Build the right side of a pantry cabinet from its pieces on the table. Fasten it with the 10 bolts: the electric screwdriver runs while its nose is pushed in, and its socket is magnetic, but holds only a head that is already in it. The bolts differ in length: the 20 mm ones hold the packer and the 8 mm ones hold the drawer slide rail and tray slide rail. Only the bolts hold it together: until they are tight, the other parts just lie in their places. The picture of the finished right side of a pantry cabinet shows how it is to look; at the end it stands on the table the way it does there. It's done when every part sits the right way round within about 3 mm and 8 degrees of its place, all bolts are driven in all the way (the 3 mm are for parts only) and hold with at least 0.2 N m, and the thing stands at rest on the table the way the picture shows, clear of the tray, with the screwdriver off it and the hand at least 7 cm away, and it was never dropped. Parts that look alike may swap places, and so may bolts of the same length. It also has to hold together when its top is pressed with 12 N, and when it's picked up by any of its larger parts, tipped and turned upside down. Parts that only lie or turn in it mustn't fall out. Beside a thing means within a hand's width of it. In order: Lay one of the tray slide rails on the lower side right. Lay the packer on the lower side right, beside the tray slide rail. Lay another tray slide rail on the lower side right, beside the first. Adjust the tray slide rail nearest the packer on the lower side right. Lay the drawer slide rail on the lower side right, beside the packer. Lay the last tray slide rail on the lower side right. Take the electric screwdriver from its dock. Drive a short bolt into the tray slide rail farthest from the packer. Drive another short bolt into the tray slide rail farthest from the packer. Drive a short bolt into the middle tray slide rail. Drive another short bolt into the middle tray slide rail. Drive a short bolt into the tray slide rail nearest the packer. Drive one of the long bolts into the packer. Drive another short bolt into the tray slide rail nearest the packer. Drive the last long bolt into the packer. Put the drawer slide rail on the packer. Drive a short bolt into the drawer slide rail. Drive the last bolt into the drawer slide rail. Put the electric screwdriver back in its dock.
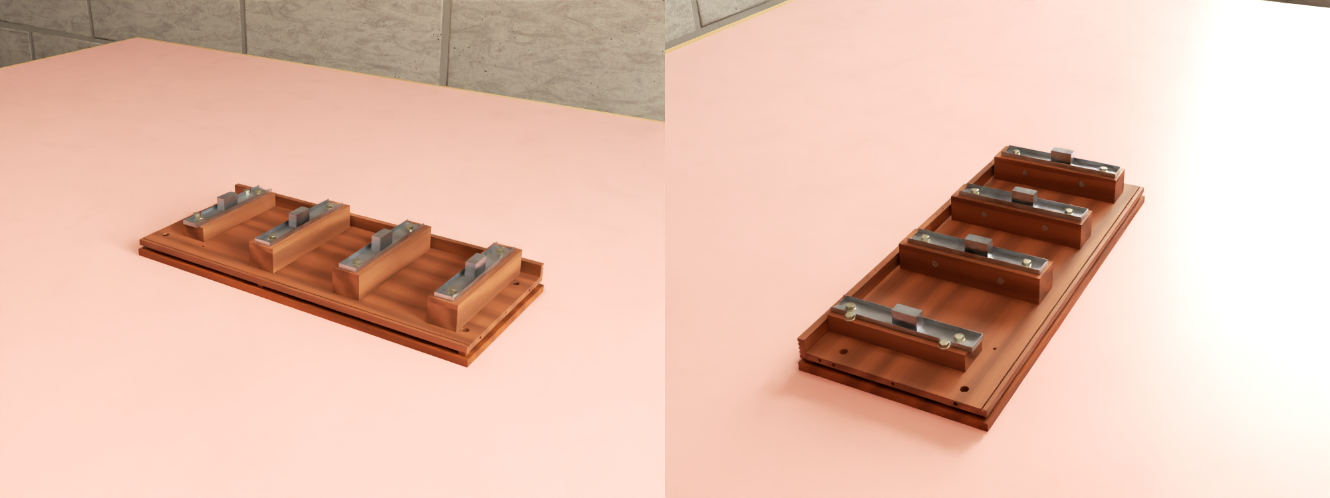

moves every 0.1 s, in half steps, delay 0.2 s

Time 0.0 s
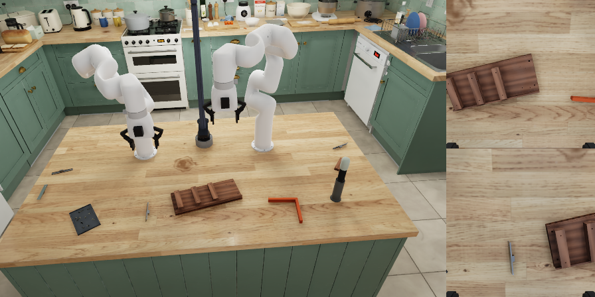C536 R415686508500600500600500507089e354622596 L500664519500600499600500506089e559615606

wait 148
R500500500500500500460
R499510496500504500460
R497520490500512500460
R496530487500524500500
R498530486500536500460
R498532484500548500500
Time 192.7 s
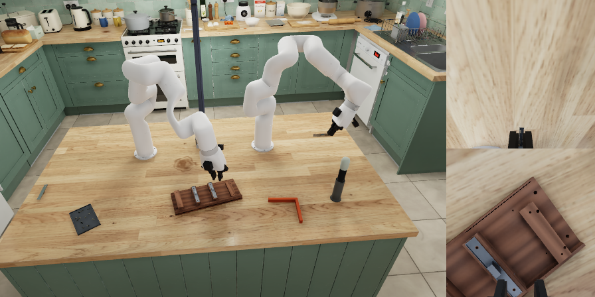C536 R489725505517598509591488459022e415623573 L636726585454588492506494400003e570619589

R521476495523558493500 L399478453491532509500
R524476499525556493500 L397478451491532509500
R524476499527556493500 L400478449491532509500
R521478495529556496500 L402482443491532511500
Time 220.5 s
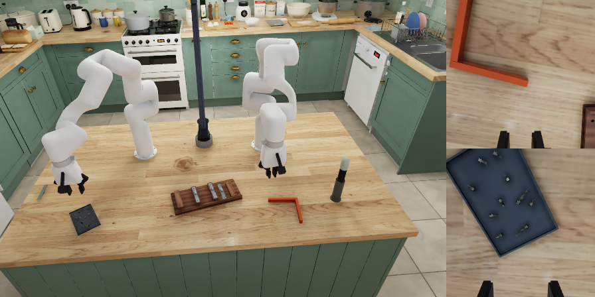C536 R329730494501600500401501488044e389619567 L548718498500600500403500476018e554615597

R402500544500504500500
R400498542500504500500
R400498544
R400498546500502500500
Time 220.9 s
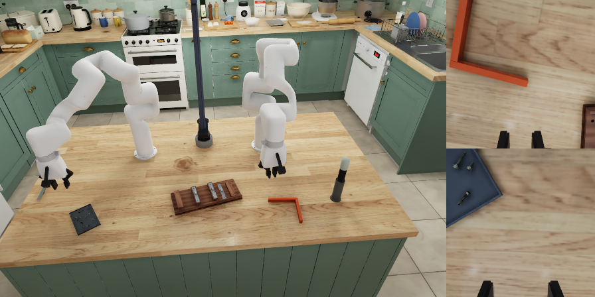C536 R312730502500600500401500490044e387621562 L548718498500600500403500476018e554615597

R397496548500504502500
R402502546
R404512544500504500500e453532460
R416524540
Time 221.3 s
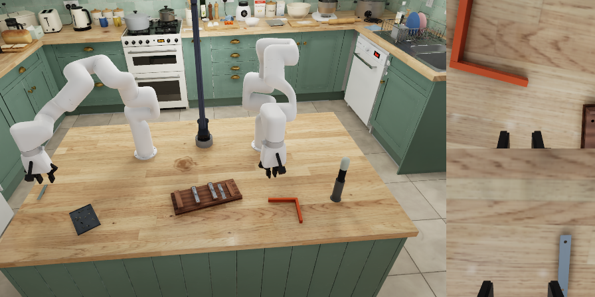C536 R288730512500600500400500492044e377626553 L548718498500600500403500476018e554615597

R436534526
R460540517
R483536506
R498522500
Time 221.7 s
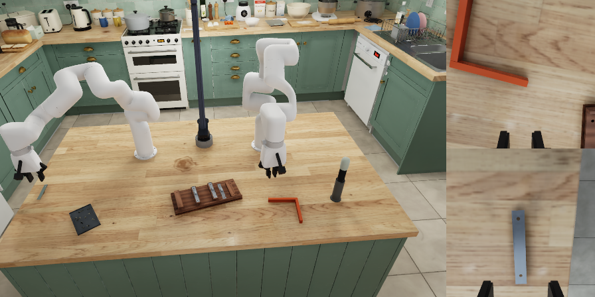C536 R274736519501600501400501494044e368633546 L548718498500600500403500476018e554615597

hold
hold
hold
hold
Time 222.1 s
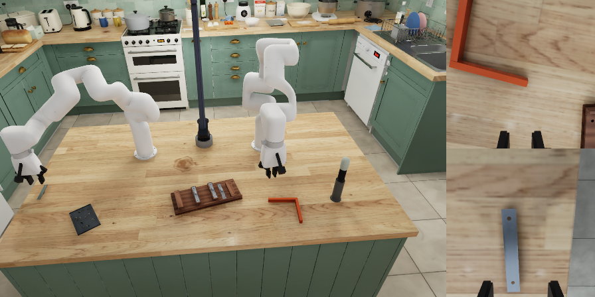C536 R274739519500600500400500494044e367634545 L548718498500600500403500476018e554615597

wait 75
R502502502500500500486
R505512509
R508524519500498500500
R511536528500496500500
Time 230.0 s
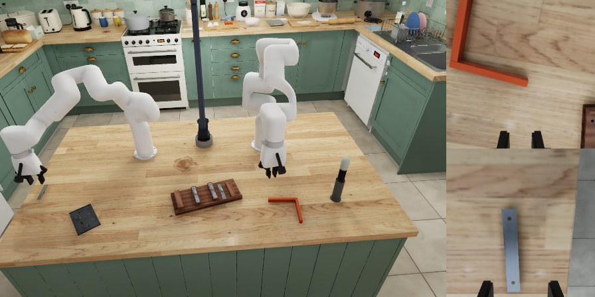C536 R274739519500600500400500493040e367634546 L548718498500600500403500476018e554615597

R509540527500494502500
R506540517
R503534506
R501528504
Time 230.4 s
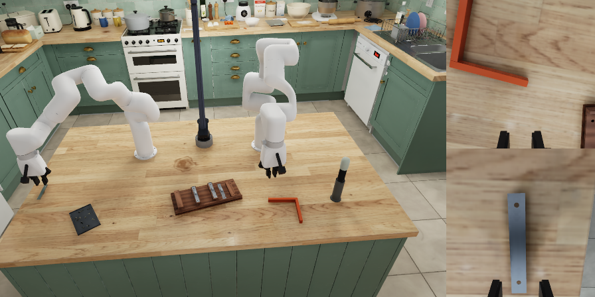C536 R276746524500600500400500490030e366634545 L548718498500600500403500476018e554615597

R500520500500500500500e498512488
R500512498
hold
hold
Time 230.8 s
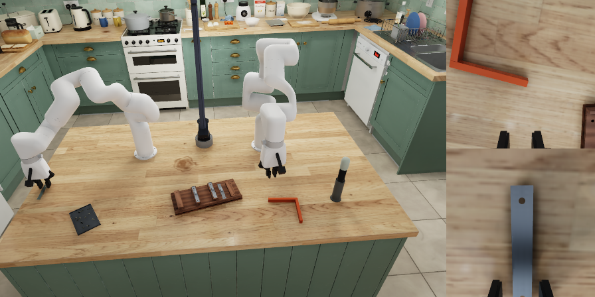C536 R276752525500600500400500490030e365637543 L548718498500600500403500476018e554615597

R500498502500500500470
hold
hold
hold
hold
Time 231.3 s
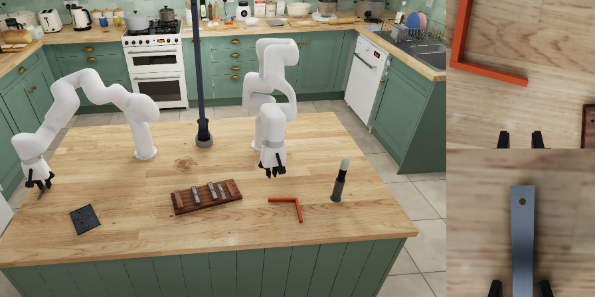C536 R276752525500600500400500490025e365636543 L548718498500600500403500476018e554615597

hold
hold
hold
hold
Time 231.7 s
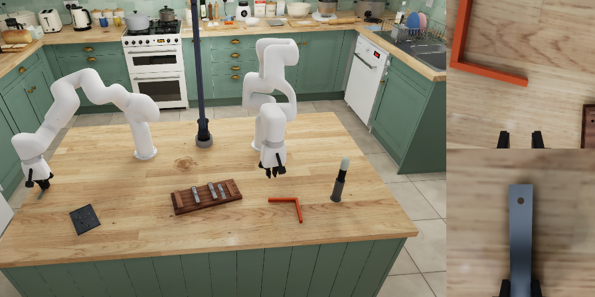C536 R276752525500600500400500490015e365636543 L548718498500600500403500476018e554615597

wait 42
R500494500 L492500501500500502504
R500478500 L476498501499498506500
R502456498500500498500 L451496502500496512500
R508438497500502496500 L427492501499494522500
R523428493501502490500 L407490501500494532500
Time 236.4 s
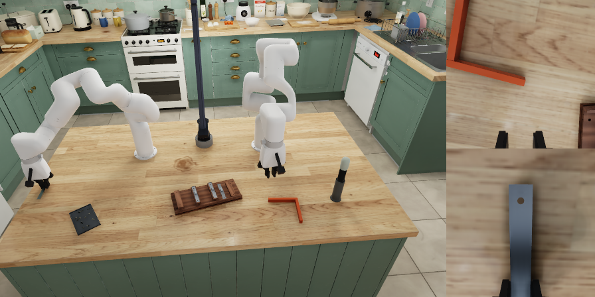C536 R276749525499600500400499490015e367634545 L545718498497600500403497475022e553615597

R541424491502504484500 L393488501499492542500
R562430488503508476500 L387490502500490548500
R583440482504512468500e519480525 L387488504500490552500
R599454480507512463500 L387488504501490555500
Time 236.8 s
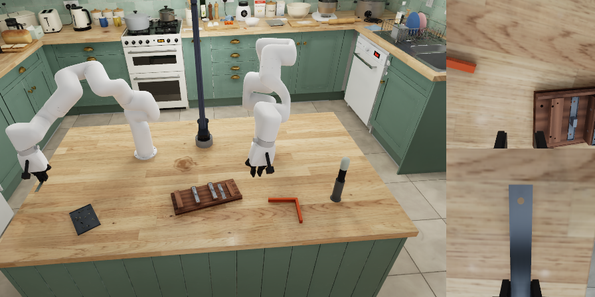C536 R282735523507600501401507492015e371628552 L526716499474597499408475470022e553615597

R607466479507512461500 L391486500501490555500
R609474479507514461500 L391488501503490555500
R610478477507512461500 L391488503503490553500
R612480478509512459500 L389488502505492553500
